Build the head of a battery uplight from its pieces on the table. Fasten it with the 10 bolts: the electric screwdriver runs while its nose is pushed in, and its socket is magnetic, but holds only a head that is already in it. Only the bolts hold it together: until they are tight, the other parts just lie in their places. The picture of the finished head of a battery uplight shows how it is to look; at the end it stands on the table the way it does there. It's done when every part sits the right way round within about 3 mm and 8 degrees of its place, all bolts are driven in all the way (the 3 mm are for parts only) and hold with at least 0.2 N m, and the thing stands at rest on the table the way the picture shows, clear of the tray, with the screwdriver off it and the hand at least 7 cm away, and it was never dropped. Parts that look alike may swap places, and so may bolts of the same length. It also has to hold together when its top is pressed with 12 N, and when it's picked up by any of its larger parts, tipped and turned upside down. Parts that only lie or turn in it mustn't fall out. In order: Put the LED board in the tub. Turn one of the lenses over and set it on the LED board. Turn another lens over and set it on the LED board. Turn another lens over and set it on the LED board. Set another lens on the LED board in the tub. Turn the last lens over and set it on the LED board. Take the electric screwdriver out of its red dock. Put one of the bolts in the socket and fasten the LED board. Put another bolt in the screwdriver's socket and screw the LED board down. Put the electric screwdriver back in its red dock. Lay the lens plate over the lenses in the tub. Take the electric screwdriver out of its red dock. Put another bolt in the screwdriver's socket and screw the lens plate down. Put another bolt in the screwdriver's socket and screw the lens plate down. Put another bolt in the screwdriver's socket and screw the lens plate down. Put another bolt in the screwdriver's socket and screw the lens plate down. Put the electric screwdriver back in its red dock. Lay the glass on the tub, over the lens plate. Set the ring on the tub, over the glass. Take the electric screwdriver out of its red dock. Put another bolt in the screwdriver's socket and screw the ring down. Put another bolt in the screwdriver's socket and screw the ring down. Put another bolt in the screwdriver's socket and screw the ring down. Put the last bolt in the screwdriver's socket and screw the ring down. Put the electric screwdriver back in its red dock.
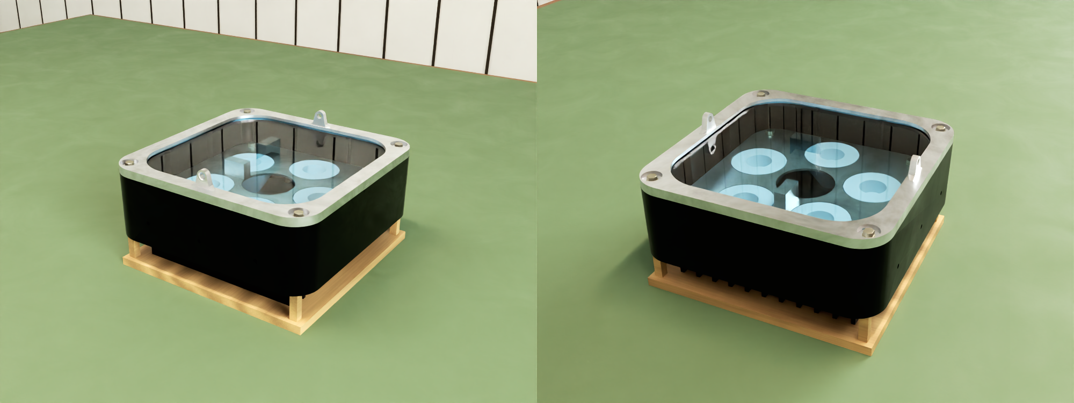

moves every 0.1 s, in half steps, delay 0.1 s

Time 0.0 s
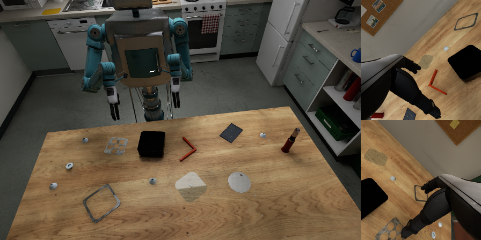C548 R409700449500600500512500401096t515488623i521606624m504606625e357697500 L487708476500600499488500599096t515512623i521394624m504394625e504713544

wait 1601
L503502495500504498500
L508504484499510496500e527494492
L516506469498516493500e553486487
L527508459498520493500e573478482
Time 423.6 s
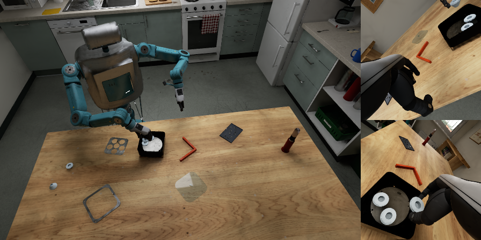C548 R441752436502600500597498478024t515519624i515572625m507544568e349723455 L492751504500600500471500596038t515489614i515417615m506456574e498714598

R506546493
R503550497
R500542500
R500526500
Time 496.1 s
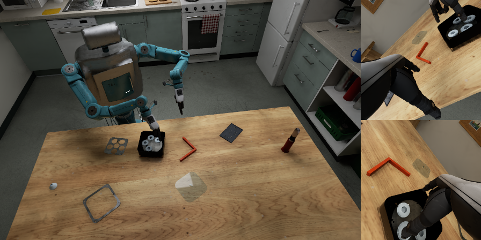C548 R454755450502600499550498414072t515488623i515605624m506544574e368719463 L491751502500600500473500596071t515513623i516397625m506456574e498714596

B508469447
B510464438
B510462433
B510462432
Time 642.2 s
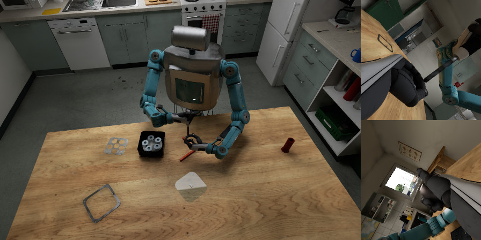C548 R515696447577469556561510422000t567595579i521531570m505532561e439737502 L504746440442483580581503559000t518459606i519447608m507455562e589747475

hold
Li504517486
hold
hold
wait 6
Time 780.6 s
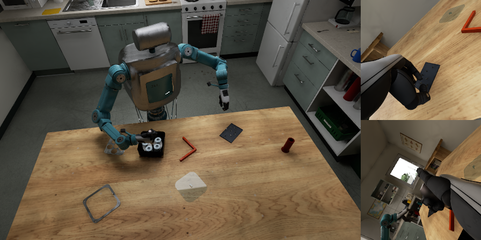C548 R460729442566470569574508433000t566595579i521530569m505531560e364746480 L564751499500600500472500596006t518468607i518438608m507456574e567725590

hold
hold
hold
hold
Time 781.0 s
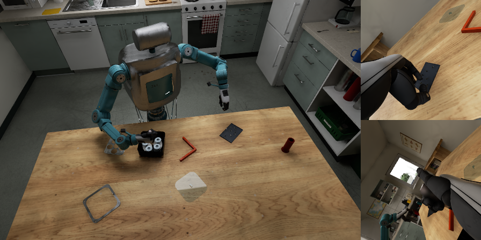C548 R460729442566471569574508433000t567595579i521530569m505532560e364746480 L564751499500600500472500596006t518468607i518438608m507456574e567725590

hold
hold
hold
R500506498
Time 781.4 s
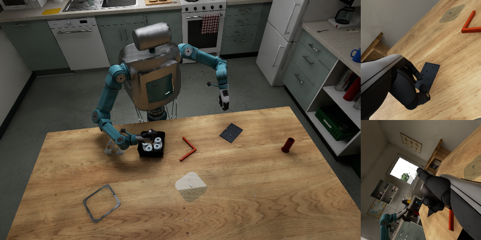C548 R460729442566471569574508433000t567595579i521530569m505532560e364746480 L564751499500600500472500596006t518468607i518438608m507456574e567725590

hold
R502508500
hold
R500506500
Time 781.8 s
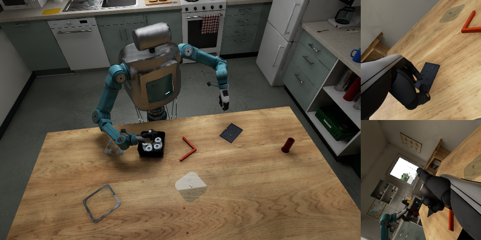C548 R461730442566471569574508433000t567595579i521530569m505531560e365746480 L564751499500600500472500596006t518468607i518438608m507456574e567725590

hold
hold
hold
hold
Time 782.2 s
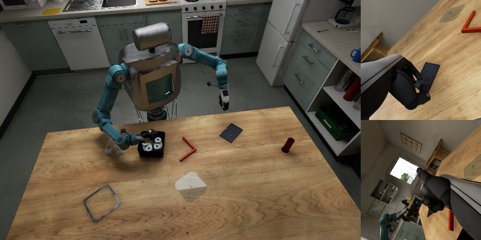C548 R461730442566471569574508433000t567595579i521530569m505531560e365746480 L564751499500600500472500596006t518468607i518438608m507456574e567725590

hold
R499506498
hold
R500506498
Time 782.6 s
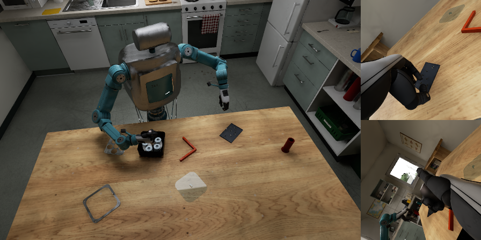C548 R460730442566471569574508433000t567595579i521530569m505531560e365746480 L564751499500600500472500596006t518468607i518438608m507456574e567725590

hold
R500506500
hold
R500506500
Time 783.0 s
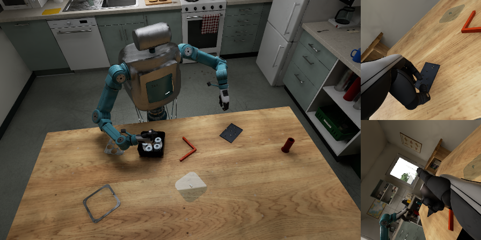C548 R460730442566471569574508433000t567595579i521530569m505531560e365746480 L564751499500600500472500596006t518468607i518438608m507456574e567725590

hold
hold
hold
R500508500
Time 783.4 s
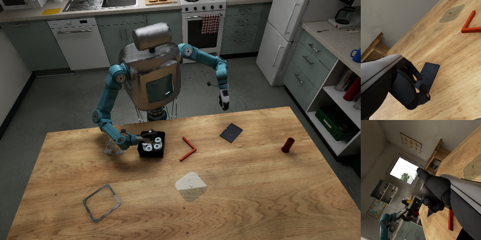C548 R460730442566471569574508433000t567595579i521530569m505531560e365746480 L564751499500600500472500596006t518468607i518438608m507456574e567725590

hold
hold
hold
R500506498
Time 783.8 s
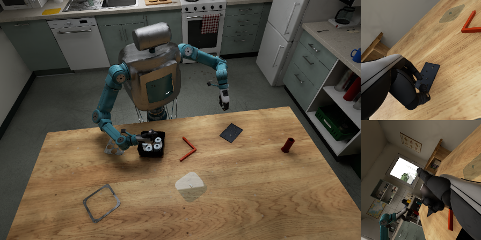C548 R460730442566471569574508433000t567595579i521530569m505531560e365746480 L564751499500600500472500596006t518468607i518438608m507456574e567725590

hold
hold
R500506500
hold
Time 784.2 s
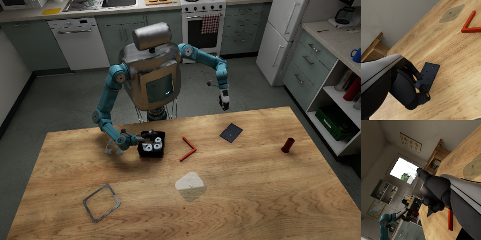C548 R460730442566471569574508433000t567595579i521530568m505531559e365746480 L564751499500600500472500596006t518468607i518438608m507456574e567725590

hold
hold
R500506500
hold
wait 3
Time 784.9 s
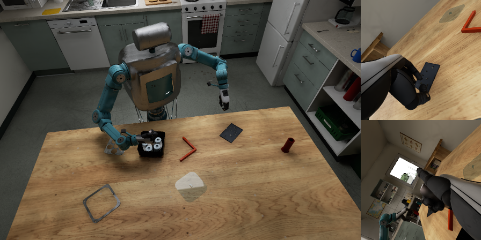C548 R461731442566471569574508433000t567595579i521530569m505531559e365746480 L564751499500600500472500596006t518468607i518438608m507456574e567725590

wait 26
R499502498
R497498497
R497492497
R497482497
R499464498
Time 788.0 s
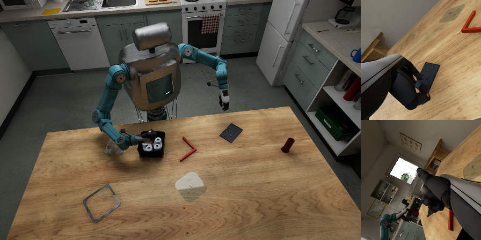C548 R460730442566470569574509433000t566595579i521530569m505531560e364746480 L564751498500600500472500596006t518468607i518438608m507456574e567725590

R500446498
R500434500e481472477
R500436500
R500448502
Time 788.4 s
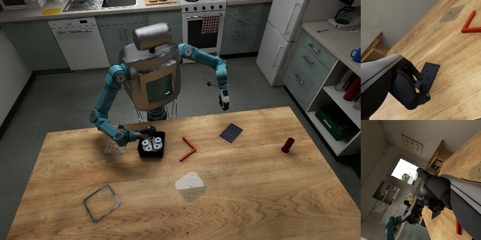C548 R460718441566469569574508433000t566595579i521530569m505531560e362743477 L564751498500600500472500596006t518468607i518438608m507456574e567725590

R500466502
hold
hold
R500500500
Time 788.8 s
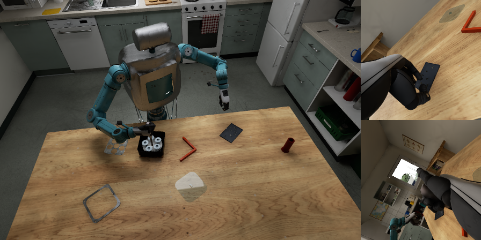C548 R460712442566469569574508433000t566595579i521530569m505531560e360740474 L564751498500600500472500596006t518468607i518438608m507456574e567725590

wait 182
B501501500
B503505500
B506511500
B510518500
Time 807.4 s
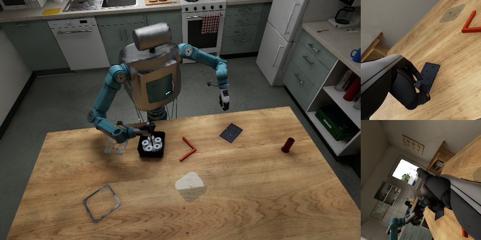C548 R461712441566469569574508433000t566595579i521530569m505531559e361740475 L565751498500600500472500596006t518468607i518438608m507456574e568725590

B514524500
B518529499
B521534499
B523540500
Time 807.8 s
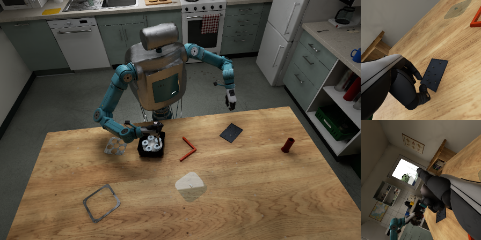C548 R472712442566469568574508433000t566595579i521530569m505531559e373740475 L577751499500600500472500596006t518468607i518438608m507456574e580725591

B525544500
B528548499
B531551499
B532554499
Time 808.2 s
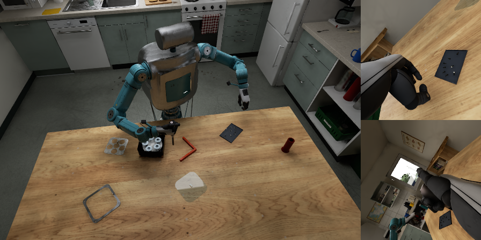C548 R495712442566469568574508433000t566595579i521530569m505531559e395740476 L599751499500600500472500596006t518468607i518438608m507456574e602725591

B533557500
B534559500
B535559499
B536559499
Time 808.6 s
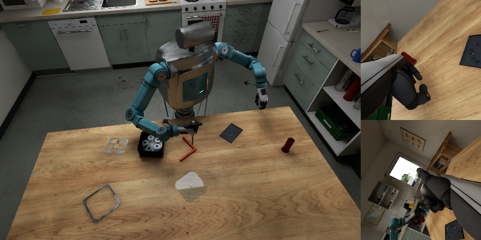C548 R524712443566469568573508433000t566595579i521530569m505531559e425740476 L629751499500600500472500596006t518468607i518438608m507456574e632725591

B536560499
B535559499
B534558499
B532556500
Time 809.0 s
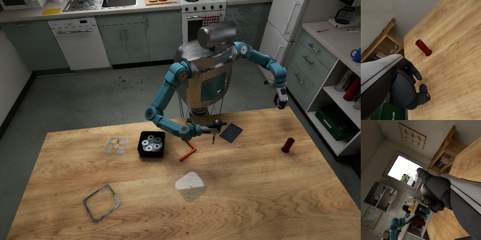C548 R555712443566469568573508432000t566595579i521530569m505531559e456740477 L660751499500600500472500596006t518468607i518438608m507456574e663725591

B531553500
B529549499
B527545499
B524541500
